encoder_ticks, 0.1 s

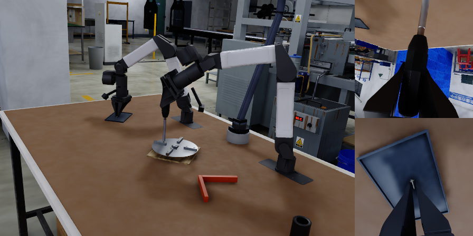R joints -43 19 107 54 91 102, 344 -507 15, -1 -1 -100, 58 -81 0, 9. L joints 51 7 95 24 91 0, 361 -67 190, 52 -61 -60, 76 65 1, 29. Camera 1032 922 531, -57 -76 -31, -81 58 6
1560,2267,3260,2666,3078,3204,9,2629,2131,3134,2323,3088,2053,29

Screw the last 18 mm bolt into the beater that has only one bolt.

1560,2267,3260,2666,3078,3204,9,2629,2129,3139,2319,3086,2053,18
